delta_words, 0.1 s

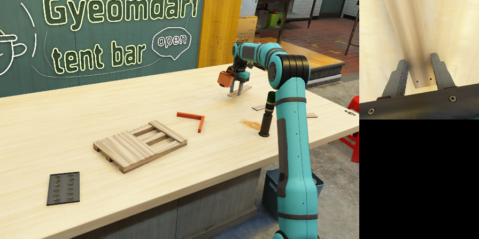R 343 677 1616, 0 100 0, 77 0 -64, 38. Base. Camera 725, 3 47 88, 100 -7 0

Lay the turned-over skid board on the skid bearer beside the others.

R left 38 up 16 near 36 cw 8 close 15 B500500500
